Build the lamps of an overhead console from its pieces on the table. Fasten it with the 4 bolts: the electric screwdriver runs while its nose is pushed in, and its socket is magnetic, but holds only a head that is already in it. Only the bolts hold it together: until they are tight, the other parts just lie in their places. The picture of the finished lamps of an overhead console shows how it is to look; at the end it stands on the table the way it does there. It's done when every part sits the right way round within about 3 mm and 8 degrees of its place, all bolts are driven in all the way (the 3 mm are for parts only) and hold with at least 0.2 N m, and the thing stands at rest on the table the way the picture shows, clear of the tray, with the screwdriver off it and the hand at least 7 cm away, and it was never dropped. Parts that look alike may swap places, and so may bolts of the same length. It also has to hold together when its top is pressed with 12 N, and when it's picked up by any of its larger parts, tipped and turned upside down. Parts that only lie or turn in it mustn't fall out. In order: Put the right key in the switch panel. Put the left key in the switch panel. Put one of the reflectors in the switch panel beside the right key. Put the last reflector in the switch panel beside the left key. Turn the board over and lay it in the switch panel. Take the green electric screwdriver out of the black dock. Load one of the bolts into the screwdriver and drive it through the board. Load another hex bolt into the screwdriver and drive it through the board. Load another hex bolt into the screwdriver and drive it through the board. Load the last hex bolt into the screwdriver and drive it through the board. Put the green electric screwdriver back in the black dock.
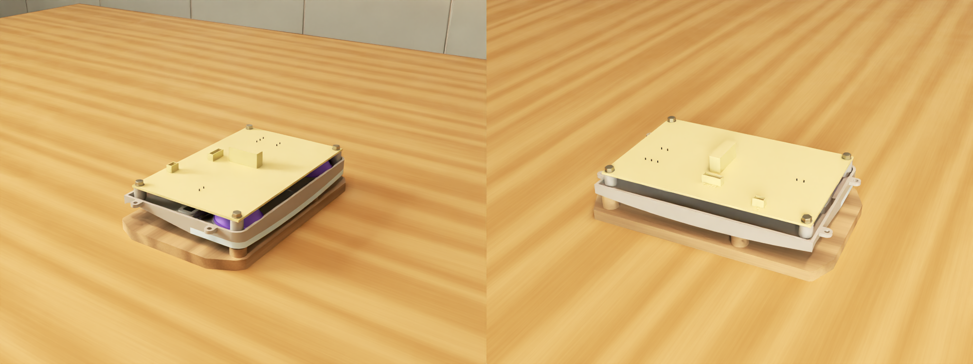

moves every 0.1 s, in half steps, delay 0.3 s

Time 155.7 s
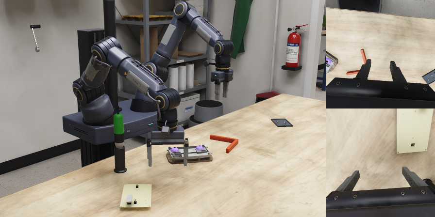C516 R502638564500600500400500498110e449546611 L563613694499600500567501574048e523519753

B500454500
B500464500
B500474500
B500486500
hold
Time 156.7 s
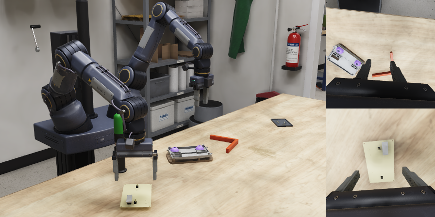C516 R479638540500600500400500498110e423546584 L540613670499600500567501574048e498519726

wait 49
R499502502
R500510500
R499520497
R500534494
R502544494499500502500
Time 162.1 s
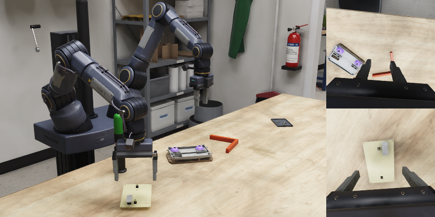C516 R479639539501600500400501498110e423546584 L540613669499600500567501574048e498519726

R501544496
R500536500
R498528499
R497522501
R497516501
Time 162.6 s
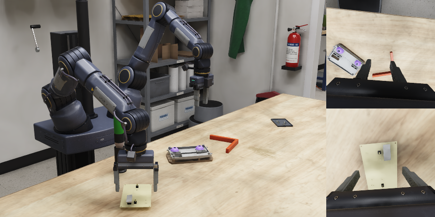C516 R480648538499600500400499498110e426551582 L540613669499600500567501574048e498519726

R499510502
hold
hold
R499496502500500500460
R499498502500500500460
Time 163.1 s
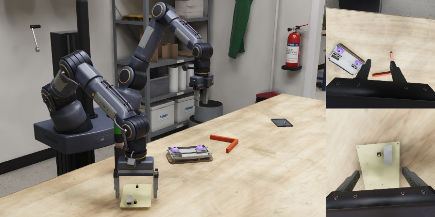C516 R480653538499600500400499498110e427554581 L540613669499600500567501574048e498519726

R499498502500500500460
hold
R498498499500500500460
R498498499500500500490
R497498501500500500490
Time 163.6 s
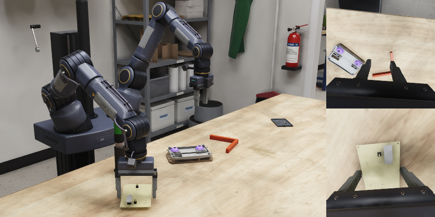C516 R480653538499600500400499498095e428554581 L540613669499600500567501574048e498519726

R499498502501500498490
hold
hold
hold
hold
hold
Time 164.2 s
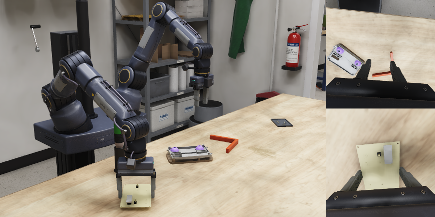C516 R480653538500600500400500498093e427554581 L540613669499600500567501574048e498519726

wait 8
R497492501 L496498499499498502500
R497484501 L493496497496496505503
R499466502 L485492490490492513500
R501446503 L478488485486486520496
R503426514504504500500 L470484477480482529500
R505412530515512500500 L464478471475478535491
R511418554529520498500 L459474467471474540500
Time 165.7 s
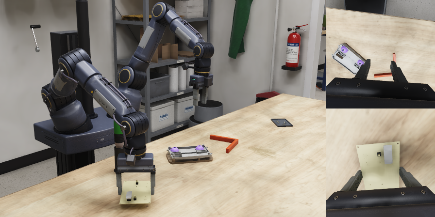C516 R480649538500600500400500498093e427553581 L538612668493600496564508576051e498519726

R514434572540526497500 L458474464471474540500
R519444583545532496500 L459472462470472542500
R520452585547534495500 L461472463471474540495
R519452587549534496500 L460472465471474540500
R519450587548532498500 L460470465471474540500
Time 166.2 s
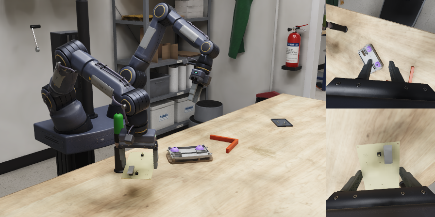C516 R483630550503598522401501513093e423546584 L529606659466589469538543582042e499520728

R521448588549532500500 L462468466470474542500
R522448586551530503500 L464468466470474542496
R522446586552528504500 L466468465470472542500
R522444586553526506500e485506490 L466466465470472542500
R520444585555524509500 L468466466470474542500
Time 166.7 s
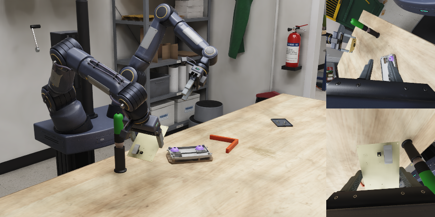C516 R488617572516581556409491540093e419544584 L519599650449561440499570572033e500521731

R520446581555522509500 L468466466471474540496
R520446581555518509500 L466468461471474540500
R518444580556518511500 L462468450470472542500
R518444580555516513500 L464472445475478535500
R518442578555516513500 L467480442483484526500
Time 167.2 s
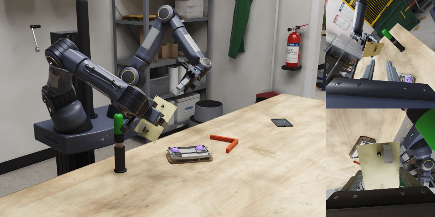C516 R494604593527549583420463548093e416545582 L512590641451524416457577547029e502522733

R518448568548512510500 L474490451491490512500
R516456558541510510500 L482496465496496505503
R510466545531508508500 L490496483
R505478530522506504500 L496498494
R502486516512504503500 L497498501500500500496
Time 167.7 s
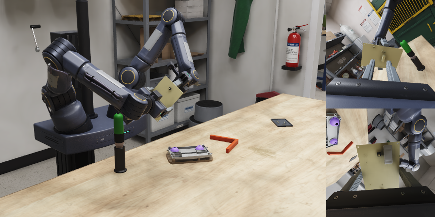C516 R499590612535511593431436534093e414544582 L504586627462500408434570527029e508526729

R500496506
hold
L497498501500500500506
hold
hold
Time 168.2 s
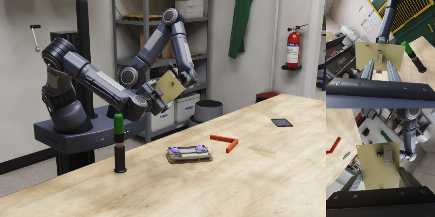C516 R500586617538500592435429527093e414544581 L503586626461500408434570527030e509526728

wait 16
L499500497500500500503
L495500491
L490500483500500500495
L484500474
L484500470498500499490
L487500473
L488500480500500500496
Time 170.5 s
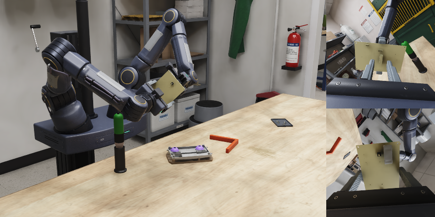C516 R500586617538500592435429527093e414544581 L502586624461500408434570527031e510527727

L492498488500500500500
L494498493
hold
hold
L499498502500500500480
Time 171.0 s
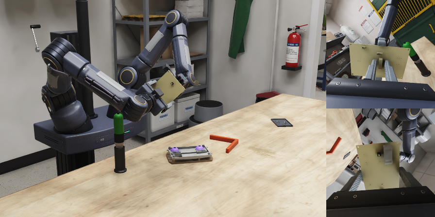C516 R500586617538500592435429527093e414544581 L500586618461499408434570527020e513528723

hold
hold
hold
hold
hold
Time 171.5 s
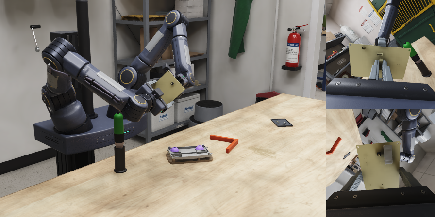C516 R500586617538500592435429527093e414544581 L499586617461499408434570527007e513528723

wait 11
R497498501500500500514
hold
hold
hold
R498498499 L499500504
R495498491 L502500512
R487498478499500497500 L508502523504498501500
R477498461493498497500 L518510531516494504500
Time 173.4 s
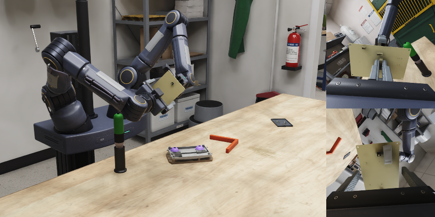C516 R500586617538500592435429527107e413544582 L500586617461499408434570527007e513528723

R466498450485496494500 L522522530529492509500
R458494453468490487500 L524532520542490513500
R458494466455484482500 L524536510550488515500
R461490480448482479500 L522538504554486517500
R464492488448482479500 L520540504554484517500
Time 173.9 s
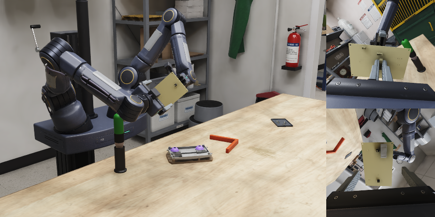C516 R496586610537504593433432530107e411544581 L503588622464507407431565532007e509525727

R465492490448482479500 L521540502554482517500
R466492493447480481500 L521538502552480514500
R466494493447478481500 L521538502552478514500
R467496491448476484497 L522536504551476514500
R465500490452472485507 L522538504549474511500
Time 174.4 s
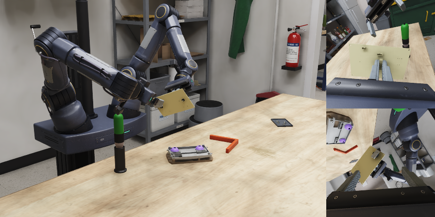C516 R487584604528537589418461542107e406535587 L508599624471544415419536546007e501521727

R463502490453470488490 L522536504550472509500
R463504490452468490490 L522536504549470507500
R464506488452468490481 L521534506548468504500
R462506487452464492500 L520536508547464501500
R462508487453464494489 L520534508548464500500
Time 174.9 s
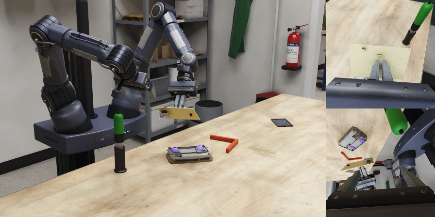C516 R478584601517570569406491533104e400526597 L514609624480575437407506537007e497518717

R465508486454464497500 L522536509546464497500
R463510485456462498492 L522540509545462496500
R463510485456462498500 L520550508545462496500
R467510487458464498494 L516558509540466497500
R472508489463468500500 L512564507531476497500
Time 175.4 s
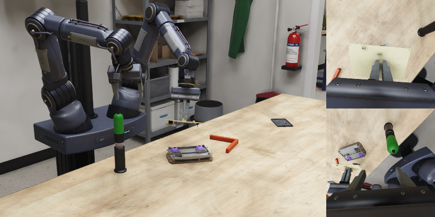C516 R469586597506592539400506503076e393520605 L520618626493595470400495509007e490518699

R476506490470474501500 L506562507520484499500
R483504493480482503500 L505546504
R490502498487488501500 L501528503502496501500
R496500500
R497498501498500499503
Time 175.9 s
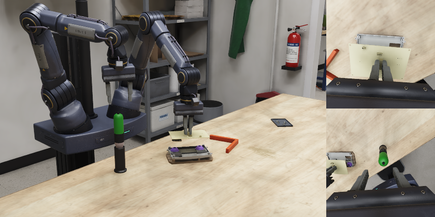C516 R461589594501600506404502471062e386517613 L524633627499600500402499482007e487526677

L497498501
hold
R499500502500500500494
hold
hold
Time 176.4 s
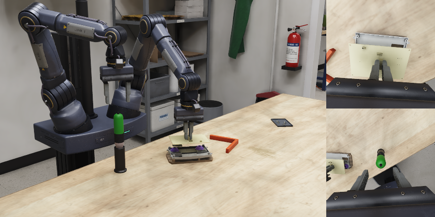C516 R460589593500600500406500466065e385516614 L524637627499600501402499480007e488528675

R499498504500500500505
hold
hold
hold
hold
hold
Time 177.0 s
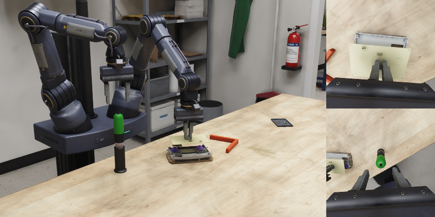C516 R460589593500600500406500466060e385516614 L524637627499600501402499480007e487528675

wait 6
R499500502
hold
hold
hold
R499498502
L499500497
L500504489501502498500
L499510480
L499514480
L499516487
L500518496
L500520500
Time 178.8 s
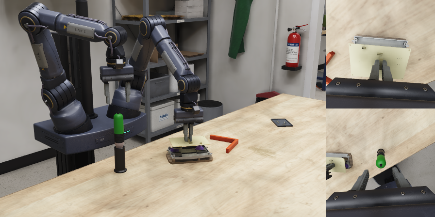C516 R460589593500600500406500466060e385516614 L524638624500600502402500481007e487530673

L499520502
L499518502
L499512502
hold
L499500502
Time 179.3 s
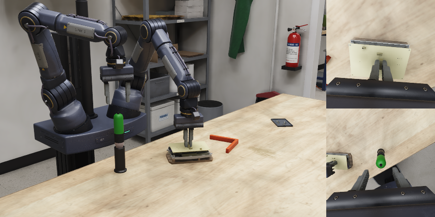C516 R460589593500600500406500466060e385516614 L524644623500600501402500481007e488533669

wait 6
L500500500
L500502500
L499504502
L499504502
L501504503
L501504503
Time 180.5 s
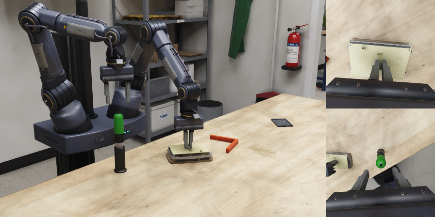C516 R460589593500600500406500466060e385516614 L524645623500600501402500481007e489534668

L499504502
hold
hold
hold
hold
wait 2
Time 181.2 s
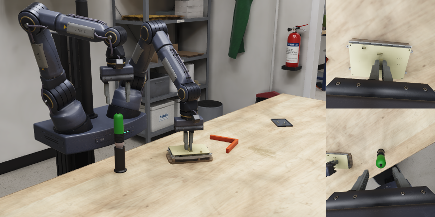C516 R460589593500600500406500466060e385516614 L525646623500600501402500481007e489534668

hold
hold
L499502502
hold
hold
hold
hold
Le476506480
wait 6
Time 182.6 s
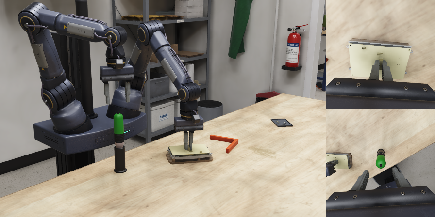C516 R460589593500600500406500466060e385516614 L524646623500600501402500481007e486534666

hold
hold
hold
hold
L499502502500500500514
L499500502500500500511
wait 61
R499498502500500500497 L501498503500500500504
R499504502500500500507 L501494503
R497510501500500500504 L499488502500500500503
R498526499 L499476502
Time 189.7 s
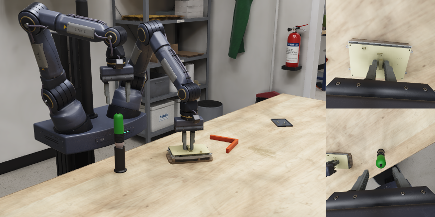C516 R460589593500600500406500466060e385516614 L524646623500600501402500481018e486534666

R498540499 L499462502
R498556499 L499454502
R498560499 L499454502500500500503
R498564499 L499462502
R498564499 L499474502
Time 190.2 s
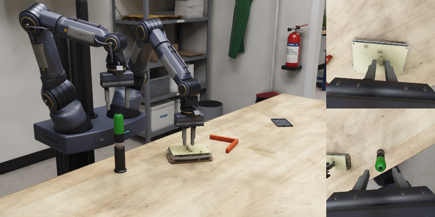C516 R460596593500600501406500466054e386517613 L525640623500600501402500481021e485532668

R499562502 L500484500
R499554502
R499540502e514510480
R499528502
R501516503
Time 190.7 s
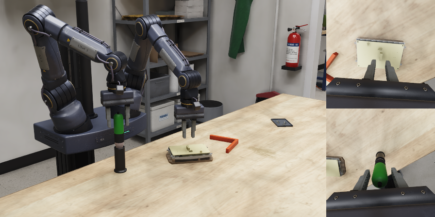C516 R460613592500600501406500466054e391518609 L525633623500600501402500481024e483529671

R500510504
R499504502
hold
hold
R499498502500500500460
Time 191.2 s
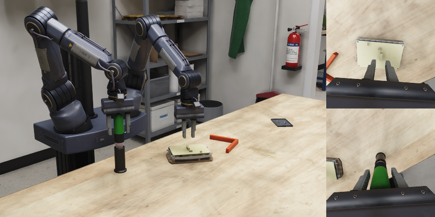C516 R460619592500600501406500466054e393520606 L525633623500600501402500481024e483529671

R499498502500500500460
R499498502500500500460
R499498502500500500460
R499500504499500502465
hold
hold
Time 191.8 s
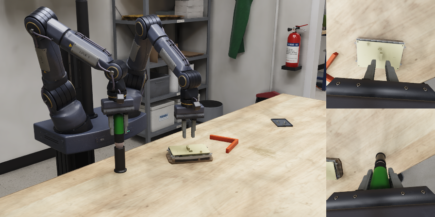C516 R460619592500600501406500466035e393520605 L525633623500600501402500481024e483529671

R497500501500500500500
hold
hold
hold
hold
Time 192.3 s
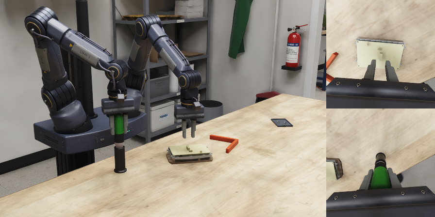C516 R460619592500600500406500466035e393520605 L525633623500600501402500481024e483529671

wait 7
R497498501
R497490501
R497480501
R499460502
R501442503
R503428503
R501422503
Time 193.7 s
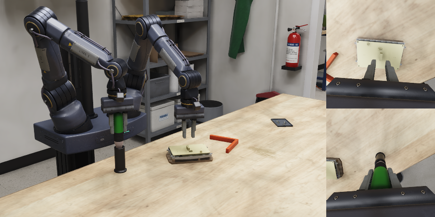C516 R459617592500600501406500466035e393520606 L525633623500600501402500481024e483529671

R501420503
R499422502
R499432504
R499442502
R499456502
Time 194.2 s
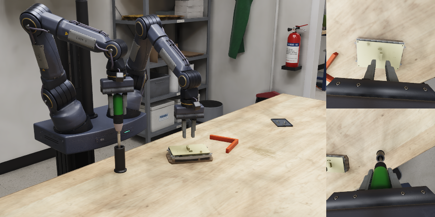C516 R460598592500600500406500466035e388517611 L525633623500600501402500481024e483529671

R499472502
hold
hold
hold
hold
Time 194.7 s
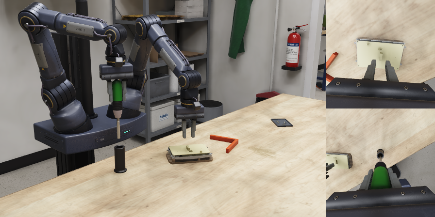C516 R459587592500600500406500466035e385516614 L525633623500600501402500481024e483529671

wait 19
R500496500500498500500 L502498505500502500500
R503496493500496500500 L507500509500506500500
R506494481500490500500 L519500516500512500503
R510494465500484500500 L536500527500520500500
R514496448500476500500 L553500540500528500497
R519496430500470500500 L568500551498538499500
